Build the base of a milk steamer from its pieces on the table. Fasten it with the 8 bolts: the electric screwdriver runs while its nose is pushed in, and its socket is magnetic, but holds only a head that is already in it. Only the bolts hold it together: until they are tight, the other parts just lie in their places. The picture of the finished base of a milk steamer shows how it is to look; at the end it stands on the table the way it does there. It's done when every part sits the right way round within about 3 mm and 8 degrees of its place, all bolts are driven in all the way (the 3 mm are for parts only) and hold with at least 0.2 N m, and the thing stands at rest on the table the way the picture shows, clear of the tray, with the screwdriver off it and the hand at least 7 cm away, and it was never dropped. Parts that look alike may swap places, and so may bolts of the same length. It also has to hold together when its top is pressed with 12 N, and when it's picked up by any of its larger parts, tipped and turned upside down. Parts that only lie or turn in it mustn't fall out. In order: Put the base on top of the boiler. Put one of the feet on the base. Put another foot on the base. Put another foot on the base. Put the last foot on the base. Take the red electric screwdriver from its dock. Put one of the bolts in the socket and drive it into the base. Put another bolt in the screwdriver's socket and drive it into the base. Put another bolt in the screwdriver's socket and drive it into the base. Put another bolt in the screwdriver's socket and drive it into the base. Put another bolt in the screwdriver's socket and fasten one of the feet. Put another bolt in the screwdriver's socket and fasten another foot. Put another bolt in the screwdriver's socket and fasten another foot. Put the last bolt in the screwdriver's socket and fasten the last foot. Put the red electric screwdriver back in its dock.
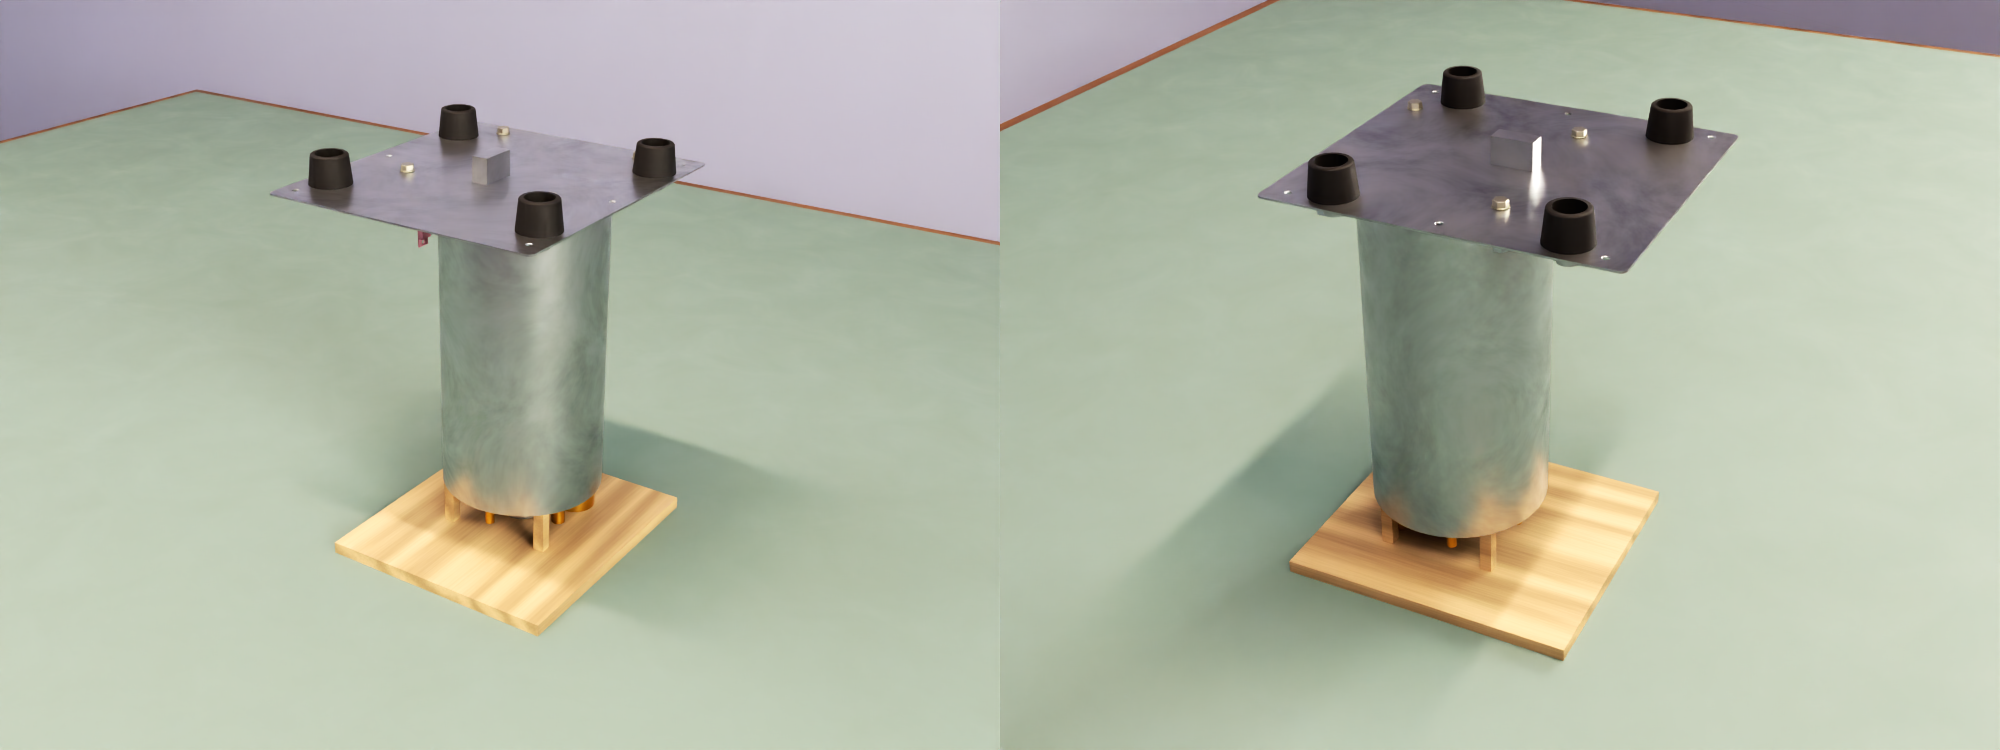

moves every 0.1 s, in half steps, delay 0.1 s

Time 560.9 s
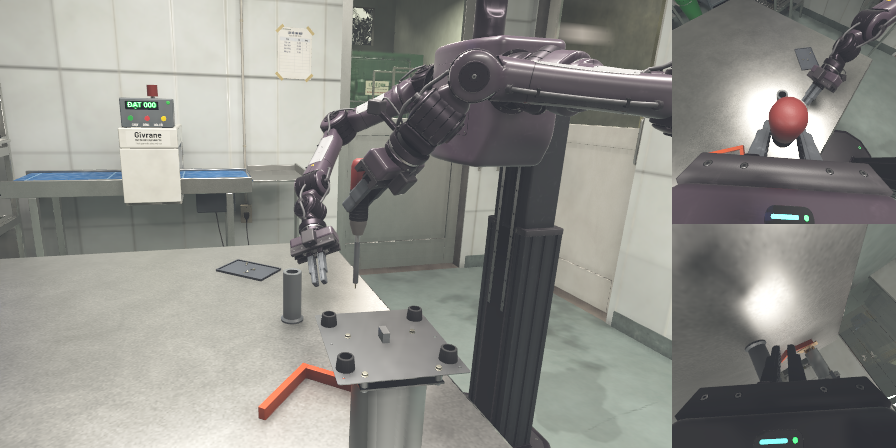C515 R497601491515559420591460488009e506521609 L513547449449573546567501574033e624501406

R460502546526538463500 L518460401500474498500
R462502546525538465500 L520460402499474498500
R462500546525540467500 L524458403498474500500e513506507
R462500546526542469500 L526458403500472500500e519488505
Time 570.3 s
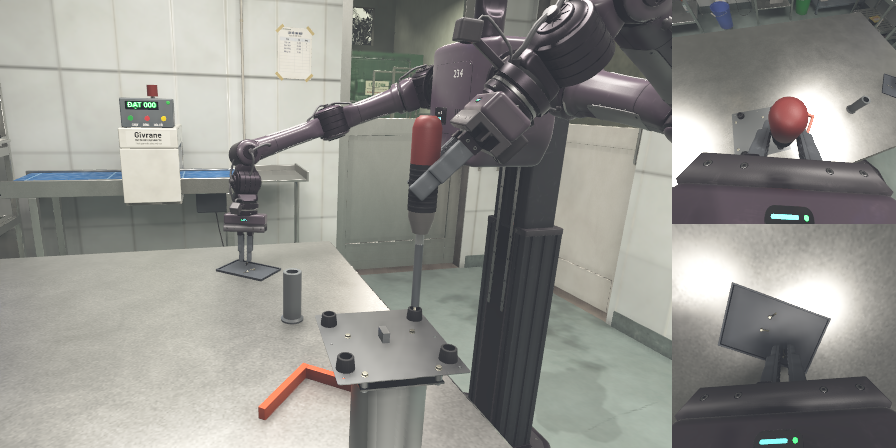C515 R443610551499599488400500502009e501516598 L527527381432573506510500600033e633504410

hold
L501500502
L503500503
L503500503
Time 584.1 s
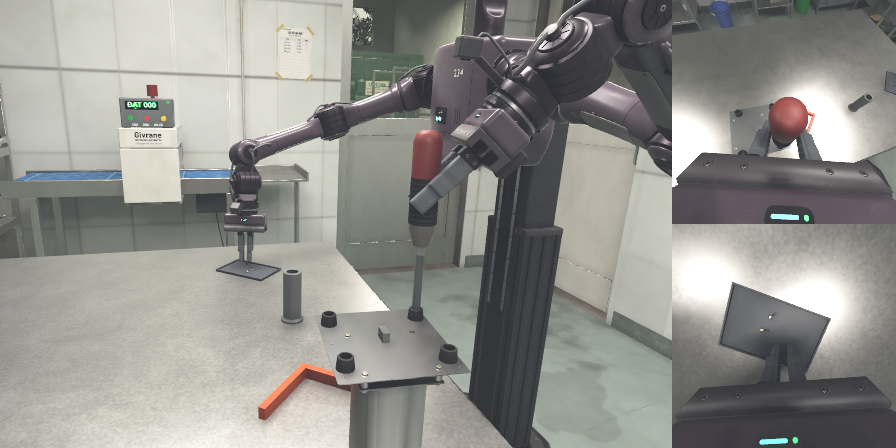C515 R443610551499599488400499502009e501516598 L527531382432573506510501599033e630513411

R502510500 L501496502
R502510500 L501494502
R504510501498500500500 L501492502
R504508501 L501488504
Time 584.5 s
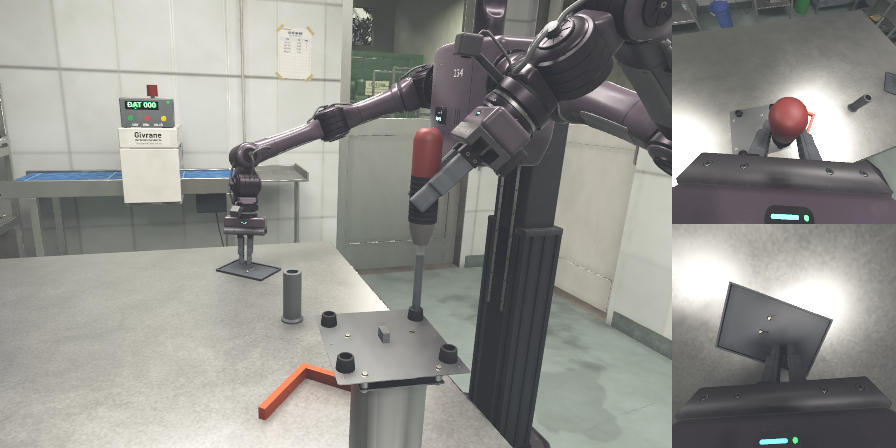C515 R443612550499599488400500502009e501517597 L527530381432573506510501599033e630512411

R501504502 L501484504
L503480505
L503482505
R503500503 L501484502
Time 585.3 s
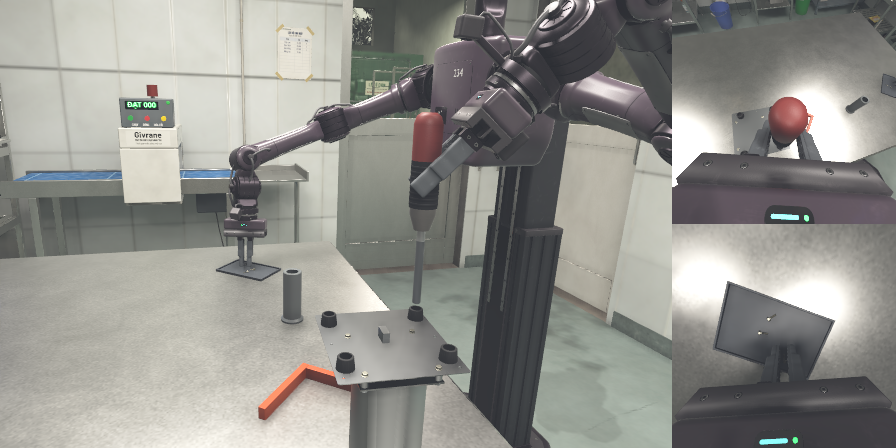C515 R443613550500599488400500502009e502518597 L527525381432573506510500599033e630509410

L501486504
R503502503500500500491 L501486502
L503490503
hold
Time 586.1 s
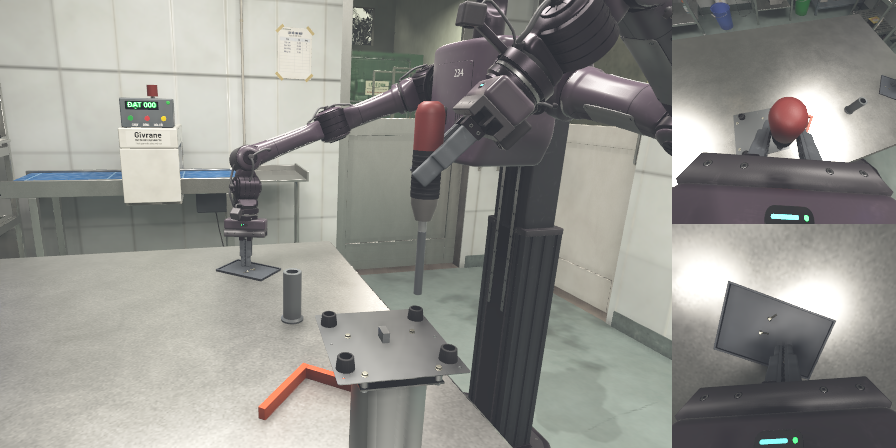C515 R444613550500599488400500502002e502518596 L528523381432573507510500599033e630506410

hold
hold
Re509526490 Le502490499
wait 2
L501494502
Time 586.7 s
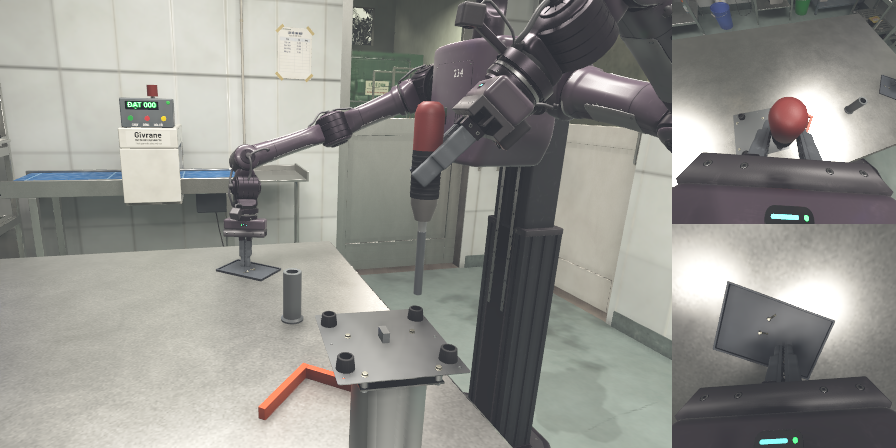C515 R443613550500599488400500502002e503521596 L527523382432573507510500599033e630505410

hold
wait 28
R503498503 L501496511500502500500
R503492503 L498498526500504500500e506492499
R502480500500496502500 L494500548500510502500e512486503
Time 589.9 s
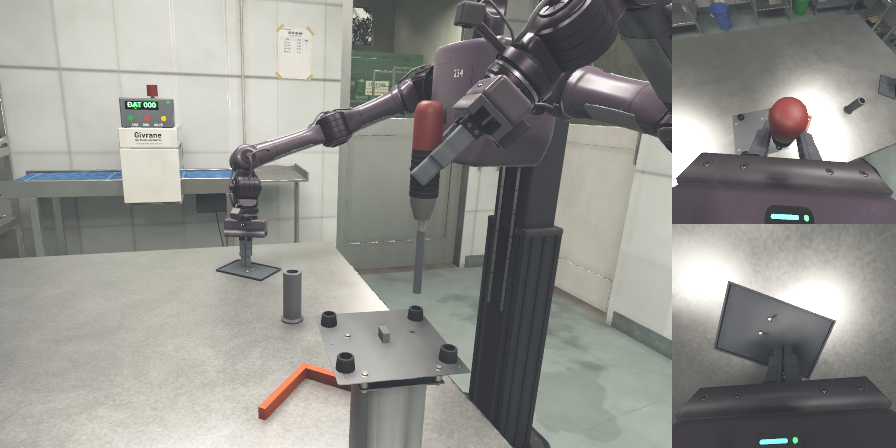C515 R444613550500599488400500502002e503521596 L527523383432573507511500599033e630505410

R505466495499490504500 L488502575500518500500e510484502
R511460488496480507500 L481500592500522500500
R522462479495468513500 L480502604500524500500
R526462469493456519500 L479496608500524502500
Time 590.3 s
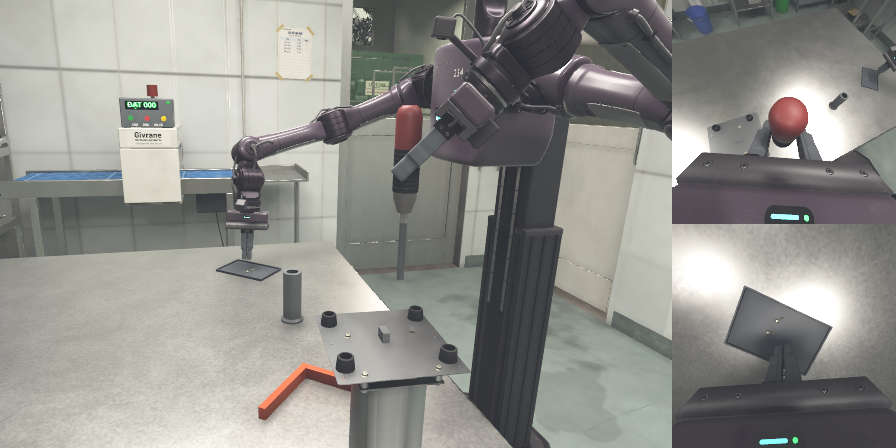C515 R445608549498599487400497494002e503519601 L524524396434574515522500598033e632503410

R531466464492450523500 L479500608500524500500
R536468464490448522500 L480500606502526500500
R536470462492446525500 L479500608502526500500
R537472460492446525500 L482502607500524502500
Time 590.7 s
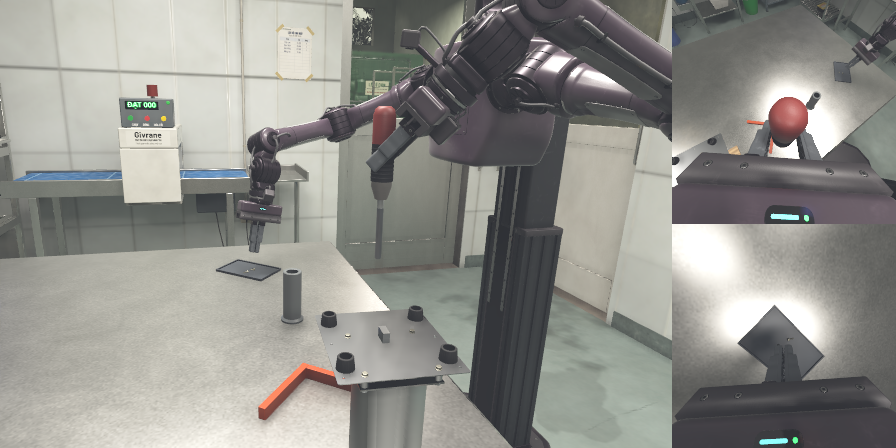C515 R452599540487596477413478455002e506518612 L518525422438573529542500591033e630502409

R537476458491448527500 L483504603500524502500
R540482456491450529500 L484512599500526500500
R544490455493450529500 L484530591500526500500
R544494453492452531500 L486548583502524500500
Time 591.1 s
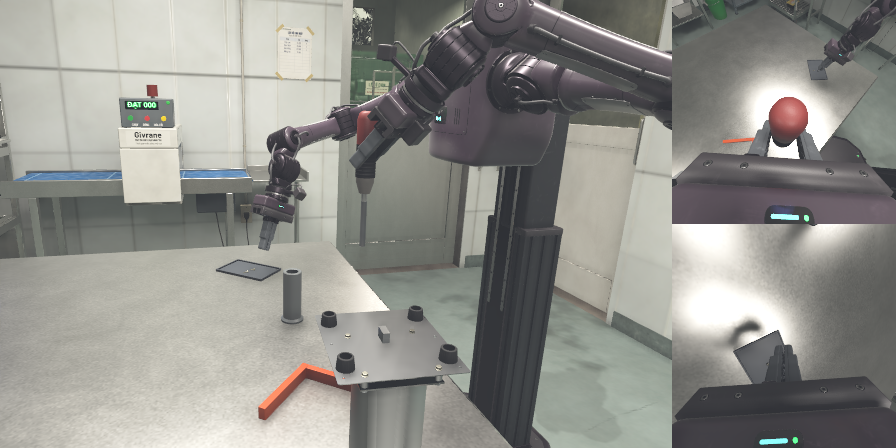C515 R460595530478591465444459428002e509518619 L514528444445573539559501581033e624497406

R547494452492452533500 L486564573502524500500
R549496450493452535500 L489574569500526500500
R548494446493454537500 L489576569500526502500
R550494446493456537500 L490570566500522502500
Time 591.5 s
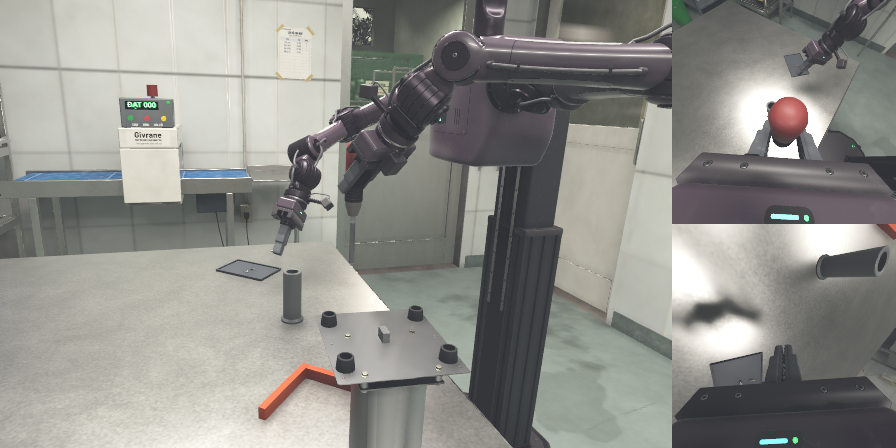C515 R469594520472584453480447417002e513519623 L511540459452573549571500570033e616489403

R550494446492458539500e504508501 L490560557500518500500e424444498
R555494444494460542500 L491542543500514500500
R556494440493462546500 L495520521500508502500
R559494436494464548500 L500508510
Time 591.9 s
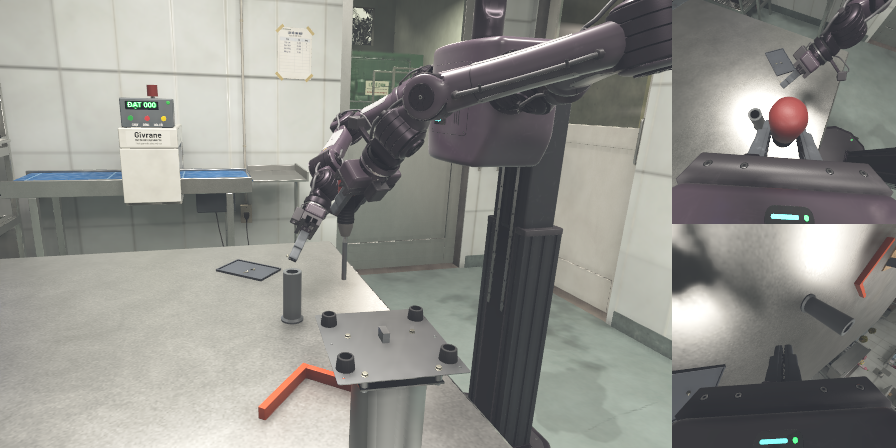C515 R480593508466572439523444420002e514522623 L508554472460573555581500559033e602479402

R559492434494466550500
R562496433496470550500
R564502433497476553500
R566514434499482553500
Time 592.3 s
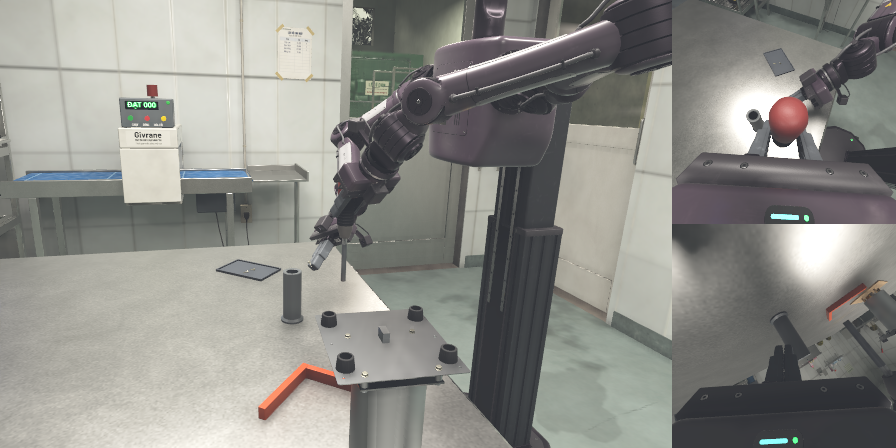C515 R493592493459556427561457433002e514529617 L508555473460573556582500558033e600478403

R563528435502486552500
R555532437505490548500e519556400
R543526443506496543500
R528514453504498532500
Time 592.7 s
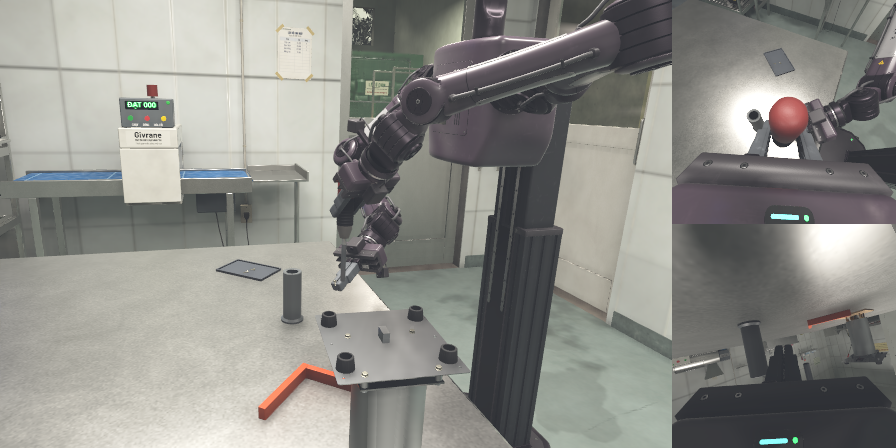C515 R507598477449538423580489441002e517541599 L508555473460573556582500558033e600478403

R513498472502498517500
R501488486501500506500
R499490496
R500492500
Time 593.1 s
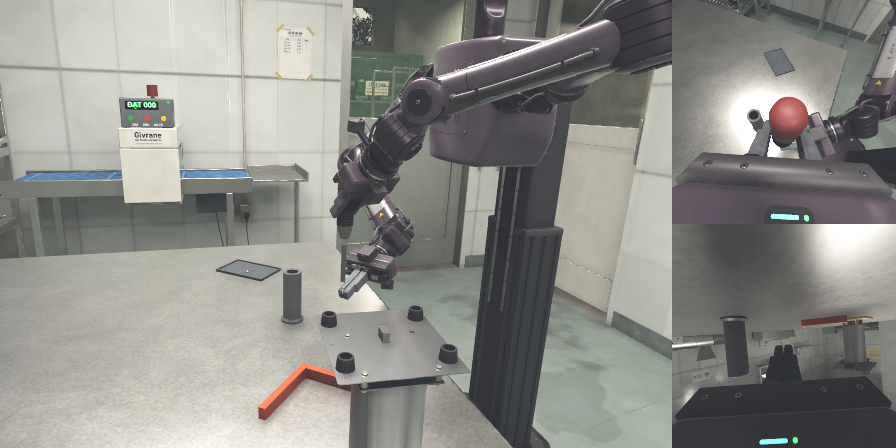C515 R510598470445533424581500441002e520545588 L508555473460573556582500558033e600478403

hold
hold
hold
hold
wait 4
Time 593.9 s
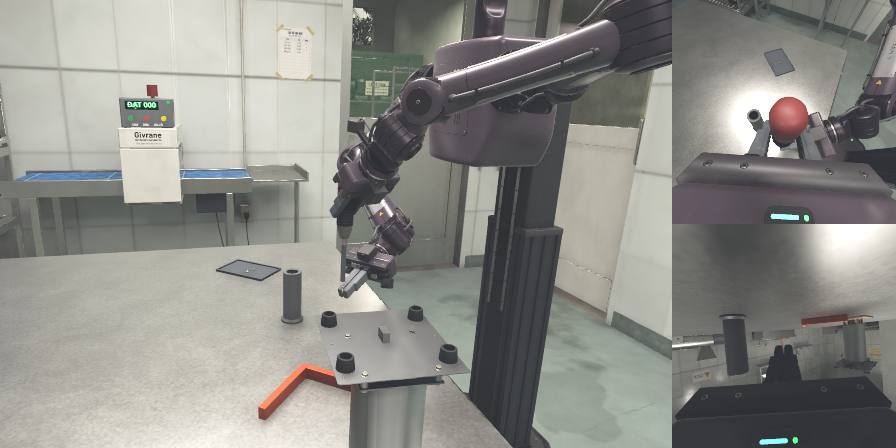C515 R509598470445533424581500441002e520545588 L508555473460573556582500558033e600478403

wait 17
R501494504500500502500
R501492504
R501490504
R501490504
R501492504
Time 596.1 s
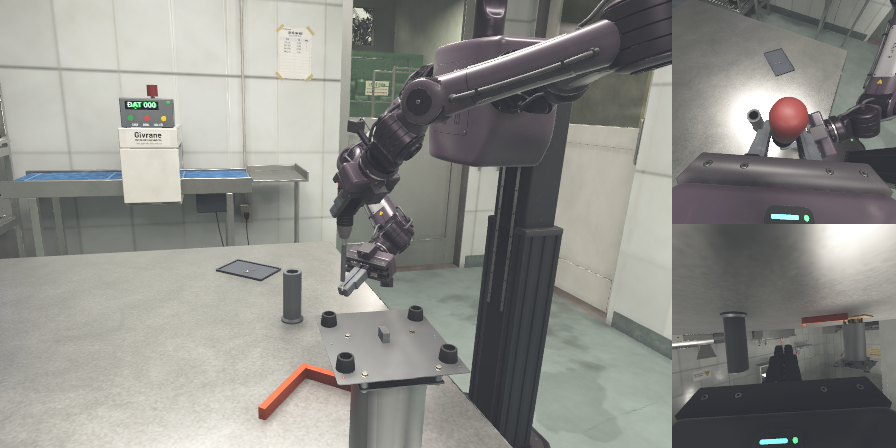C515 R509597471445533424581500441002e520545588 L508555473460573556582500558033e600478403

R501494502
R501494502500500502500
R501494502
hold
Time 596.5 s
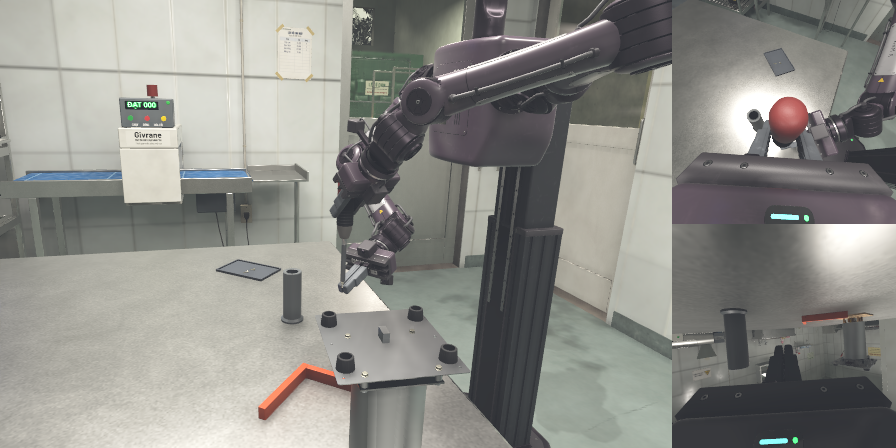C515 R509595471444532423581501441002e519545589 L508555473460573556582500558033e600478403

R501496502
hold
R501496502
R501496502
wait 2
Re528524521
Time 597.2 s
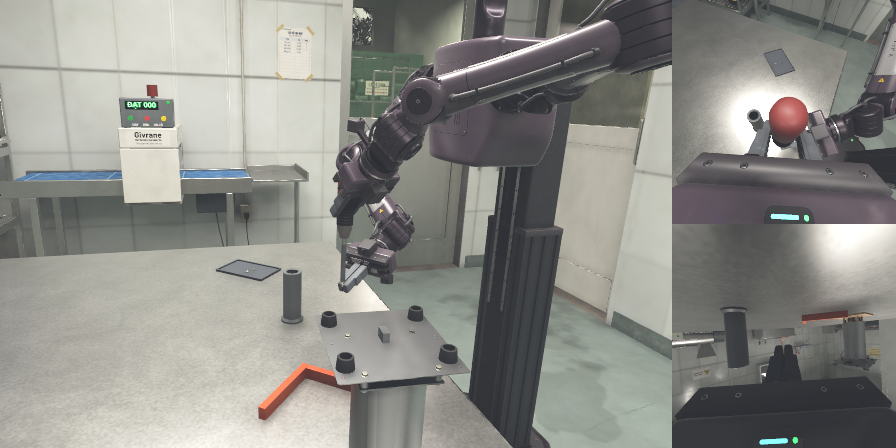C515 R509595471444533424581501441002e519545589 L508555473460573556582500558033e600478403

hold
hold
hold
R501498502498500500500
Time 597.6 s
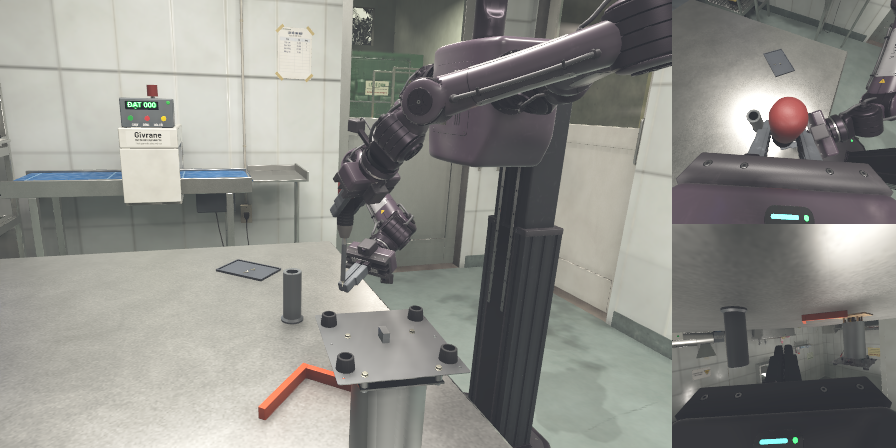C515 R509595471444532423581501442002e523548592 L508555473460572556582500558033e600478403

hold
hold
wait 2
R501496502500498502500
R500496502500494502500
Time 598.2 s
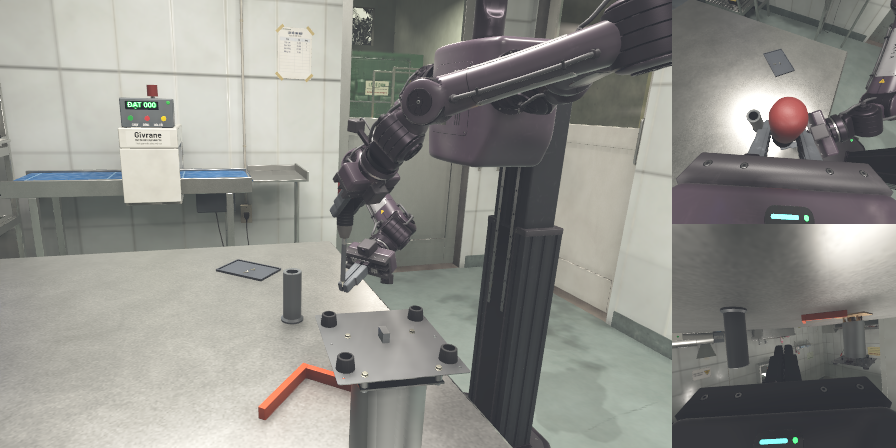C515 R509595471445532423581500442002e523548592 L508555473460572556582500558033e600478403

R500496502500490500500
R501496502500484500500
R503496503500480500500
R503496505500478500500
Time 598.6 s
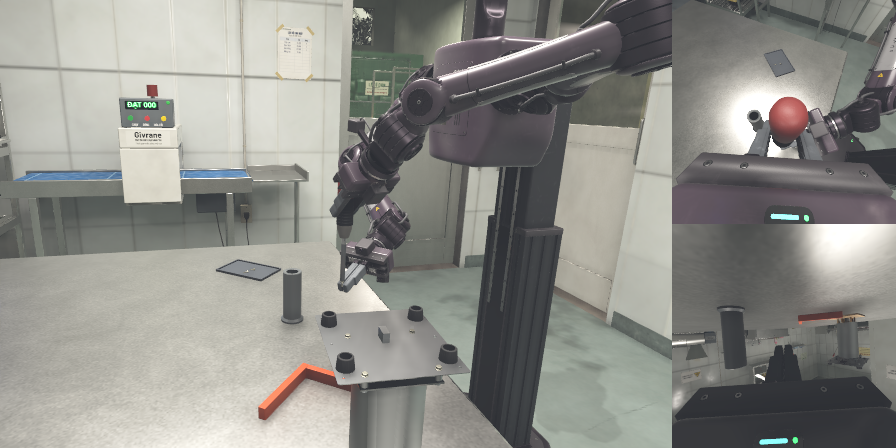C515 R509595471451533419585501448001e520545594 L508555473460572556582500558033e600478403

R503496505498476500500
R499496504498474500500
R500496502500474500500
R500496502500472502500
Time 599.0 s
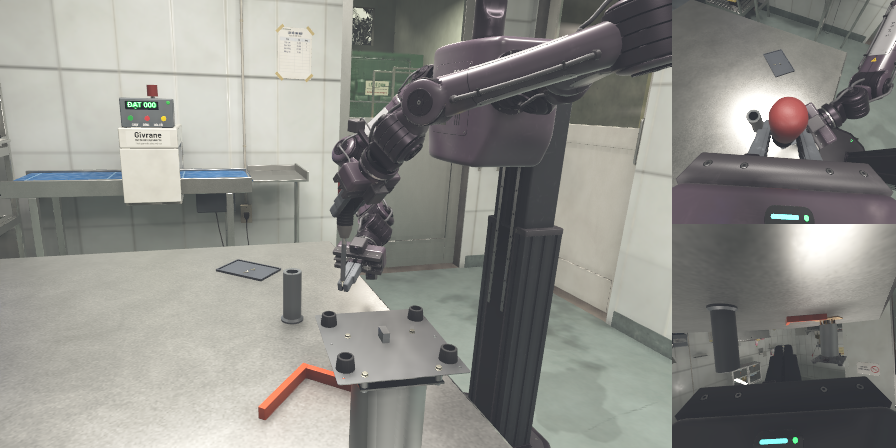C515 R509595471466533412593500465001e515539599 L508555473460572557582500558033e600478403

R501496502500472502500
R501496502500474500500
R503498503498480500500
R501498502500496500500
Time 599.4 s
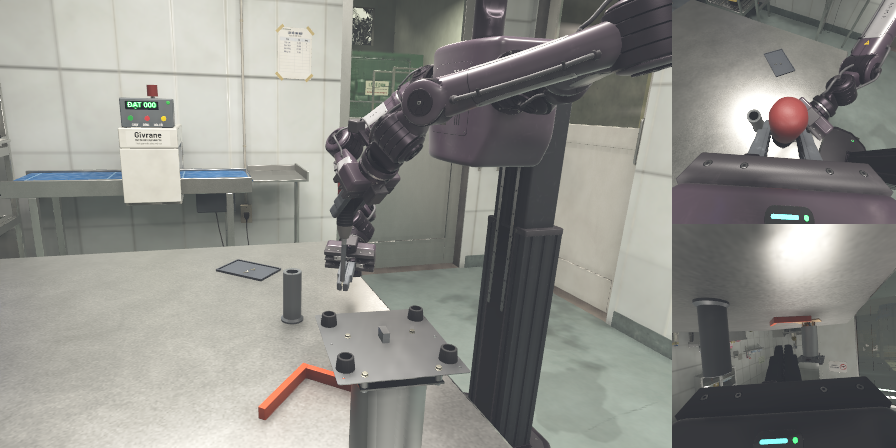C515 R509595471485533407599501485001e511533600 L508555473460572556581500558033e600478403

R501498504500506500500
hold
hold
hold
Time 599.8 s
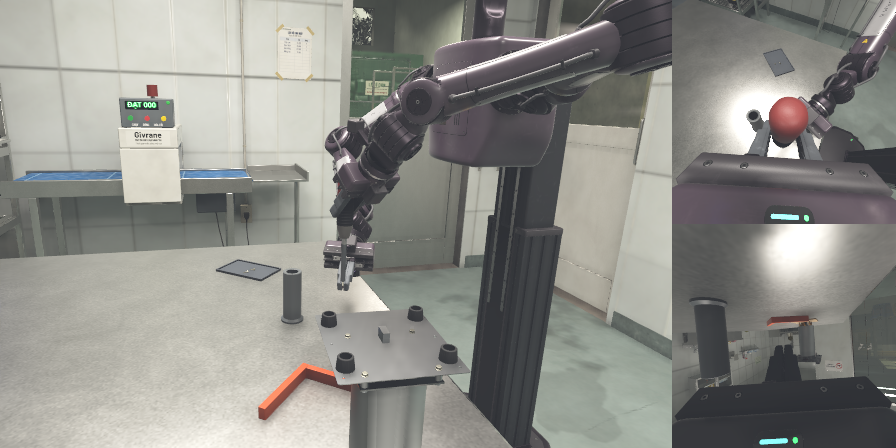C515 R509594471486532406599501485001e511533601 L508555473460573556582500558033e600478403

hold
Re523524514
hold
hold
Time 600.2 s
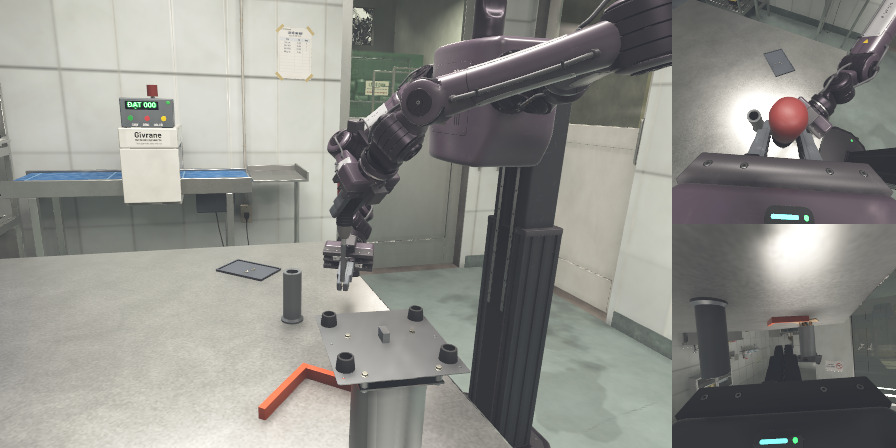C515 R509594471486532406599501485002e513535602 L508555473460572556582500558033e600478403

hold
hold
hold
hold
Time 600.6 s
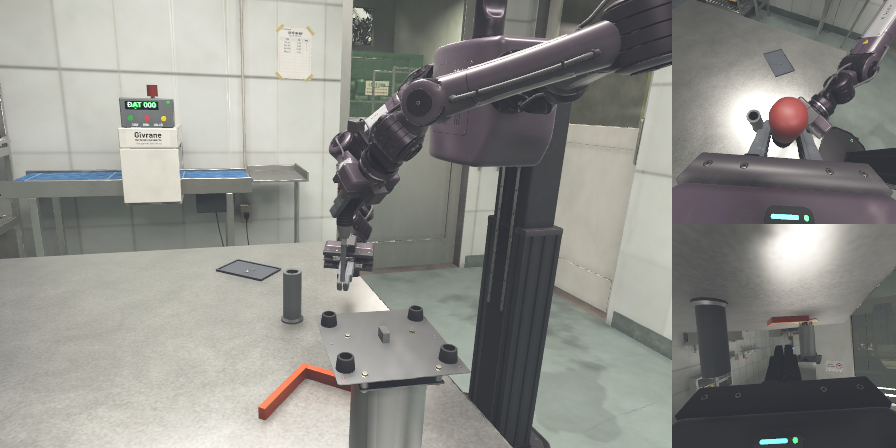C515 R509595471486532406599501485002e514536603 L508555473460572556582500558033e600478403

R501498502
hold
R501498502500496500500
R501496502500490500500
R501496502500484500500
R501496502500480500500
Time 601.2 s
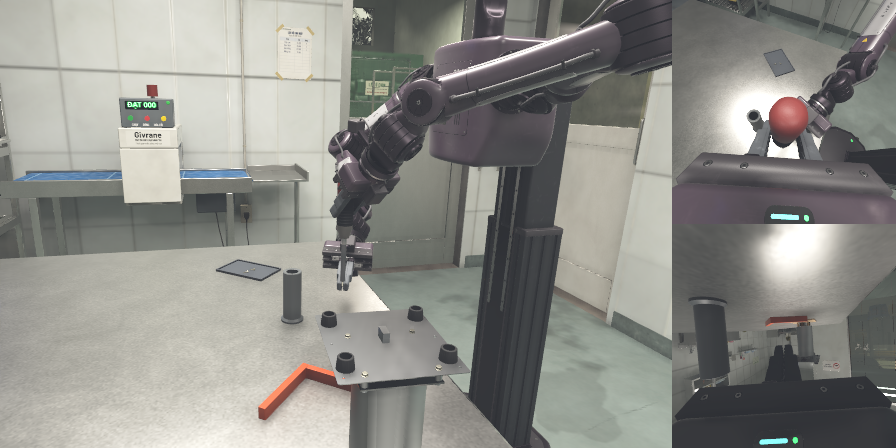C515 R509594471489533406599501489002e513535603 L508555473460572556582500558033e600478403

R501498502500478500500
R501498502500476500500
R501498502500474500500
R501498502500474500500
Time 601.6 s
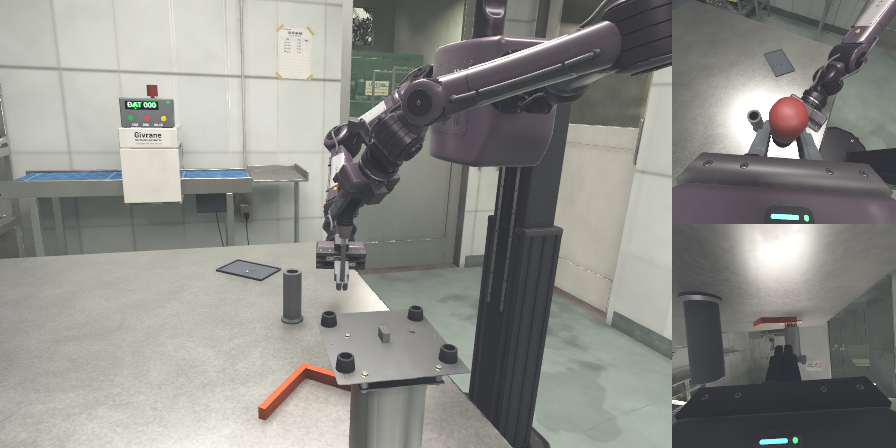C515 R509594471505533406600501506001e509531601 L508555473460572556581500558033e600478403

R501498502500474500500
R501498502500472500500
R501498502500472500500
R501496502500478500500
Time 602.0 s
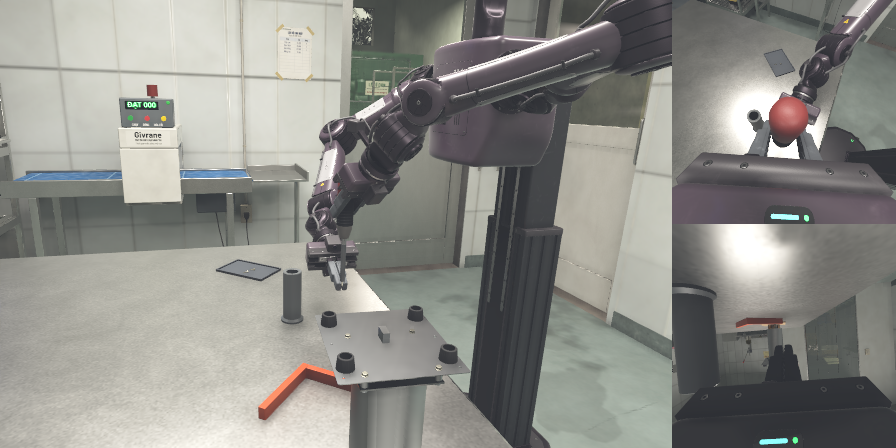C515 R509594471525533409597500526002e506527596 L508555473460572556581500558033e600478403

R501498502500494500500
R499498504500506500500
hold
hold
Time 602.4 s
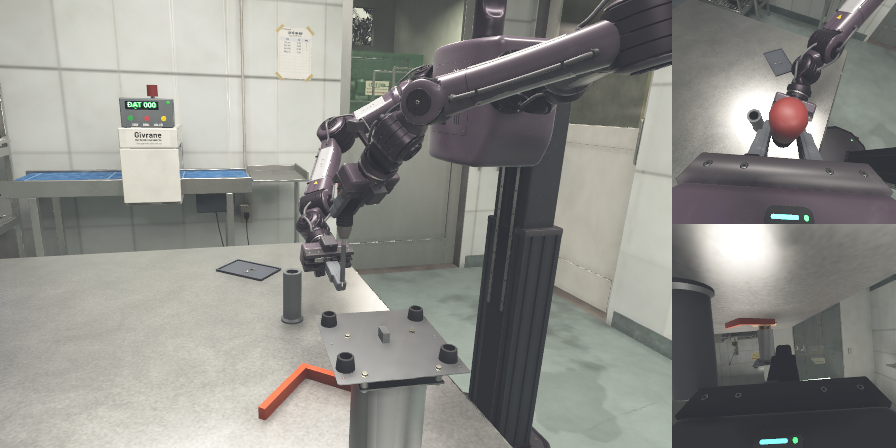C515 R509594471531533411594500533000e505525594 L508555473460573556582500558033e600478403

hold
R502500500
Re507514504
Le491490502
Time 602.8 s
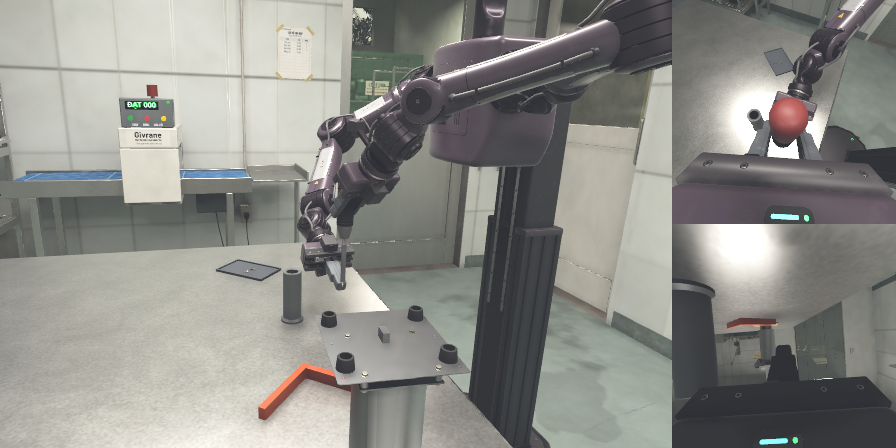C515 R509594471531533411595500533000e505526594 L508555472460573555582500558033e600478403

hold
hold
hold
hold
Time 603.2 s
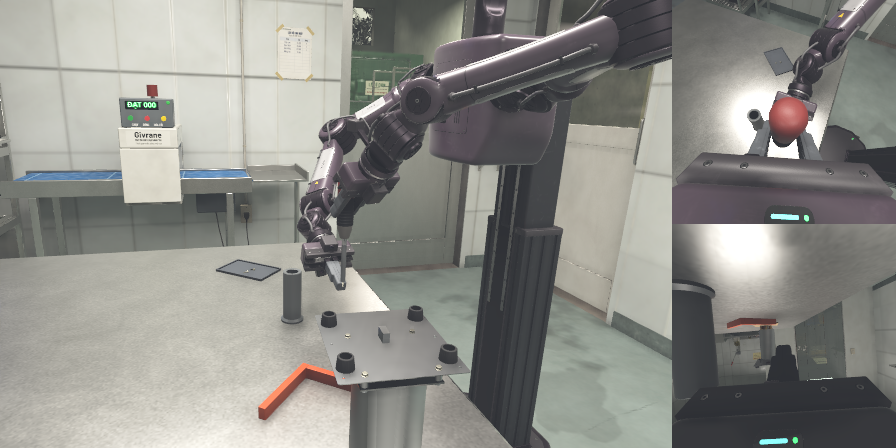C515 R509594471531533411595500533000e506527595 L508555473460573555582500558033e599477403

hold
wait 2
R501502502
R501498502 L501496502500500500500
hold
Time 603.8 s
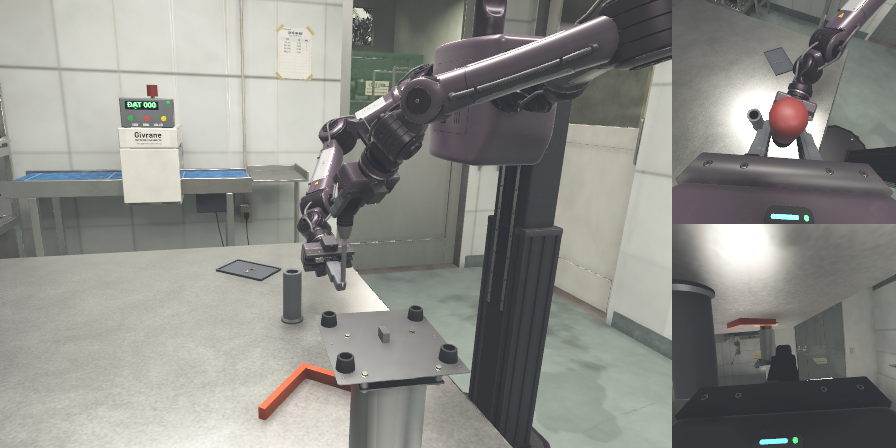C515 R509595471531533411595500532000e506527595 L508555473460573555582500558033e600477403

hold
hold
hold
hold
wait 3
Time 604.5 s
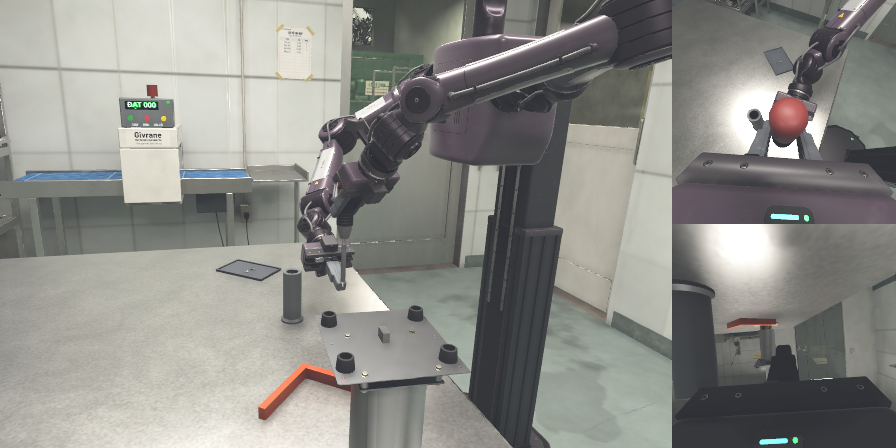C515 R509594471531533411595500532000e506527595 L508555472461573555582500558033e599476403

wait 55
R501496502
R501496502500500500514
R500498502500500500510
hold
R502498500
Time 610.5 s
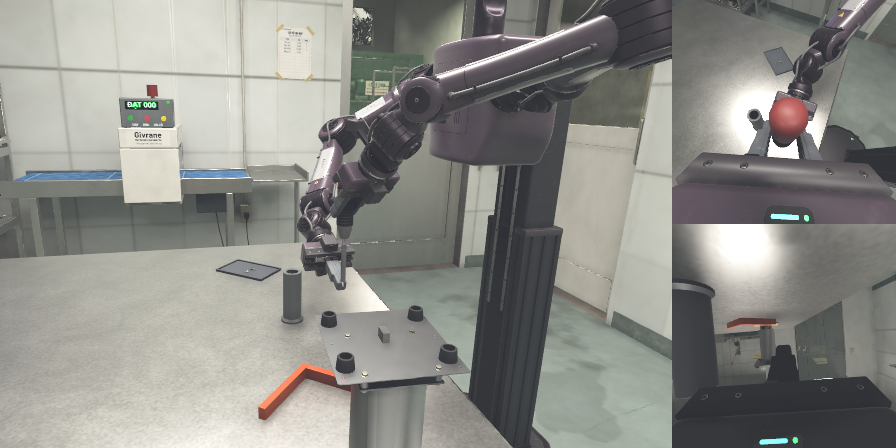C515 R509594471531533411595500533000e506526595 L508555473461573555582500558033e599476403

hold
hold
R501498504
R500504510
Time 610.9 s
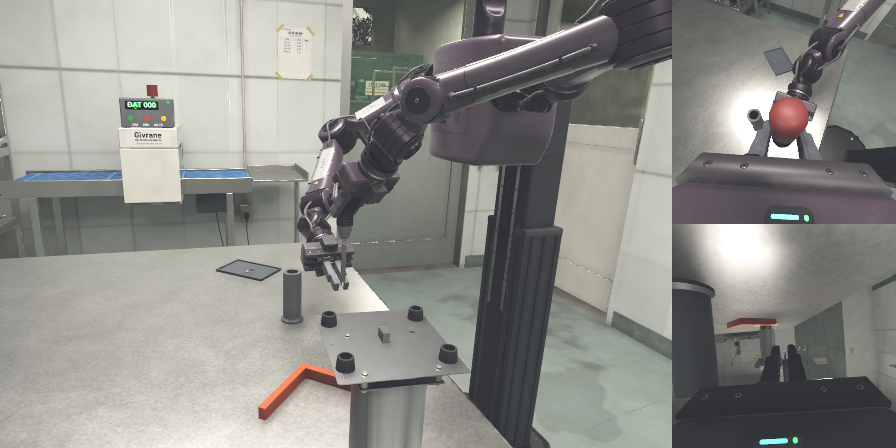C515 R509594471531533411595500533010e506526595 L508555473461573555582500558033e599477403

R496510517
R491520529501502496500 L502496499
R487524538506504491500 L502492490500498500500e504494501
R482522539513512481500 L501482469500492500500
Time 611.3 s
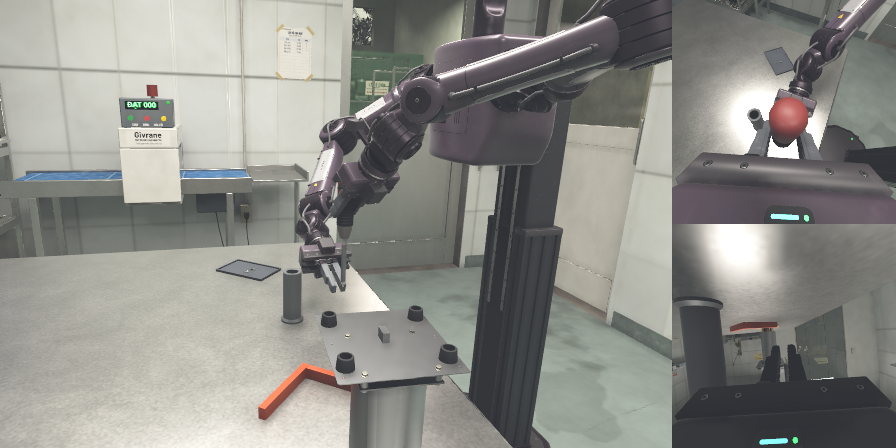C515 R507597474531533411595499532010e507527596 L508555472461573555582500558033e600477403

R477514535520518470500 L501472447500488502500
R476506531526522461500 L502464424500484500500
R472502528529524456500 L500458407500480500500
R473502526529528456500 L497456403500480500500
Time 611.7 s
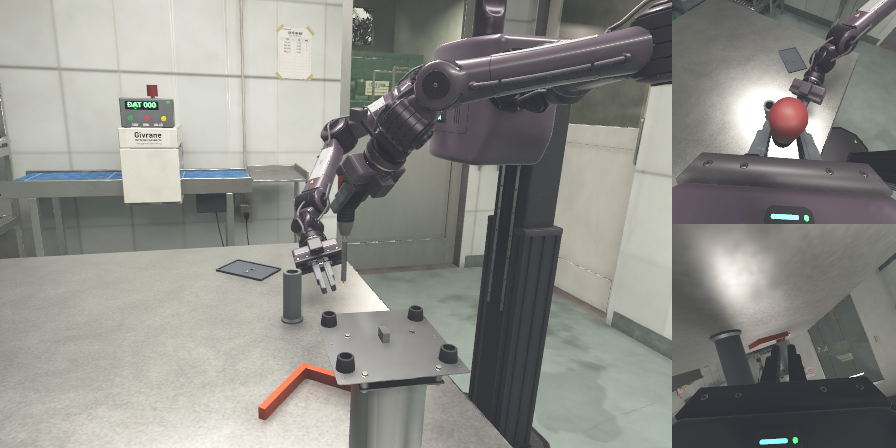C515 R502601483527541413594470515010e507526601 L508549458455573551575500566033e609482402

R471502528531530456500 L495456402500480500500
R472500530529530456500 L497454404500478500500
R470498530529532458500 L501452405498478500500
R473500526528534460500 L501450405498480500500
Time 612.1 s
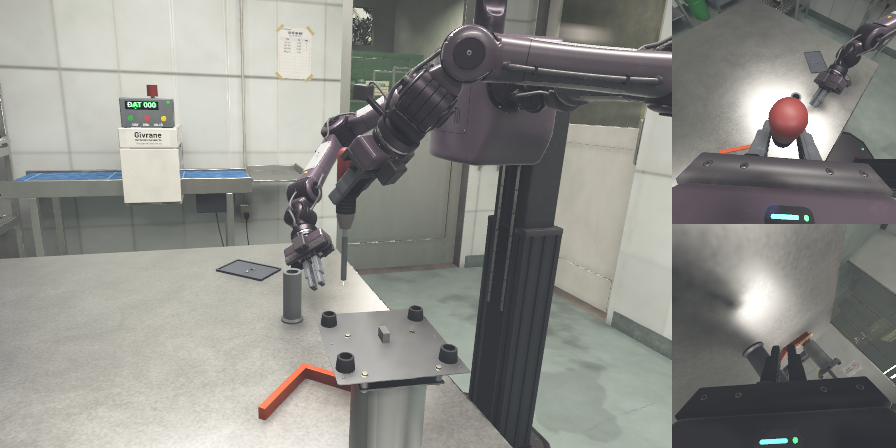C515 R496601488524550417581443489010e507525605 L507541439448573545565500576033e618492404

R473500526527536459500 L501448405500480500500
R474500529527538459500 L499450405500478500500
R474500529526538461500 L497454403498478500500
R472502528526540463500 L500454401498478500500
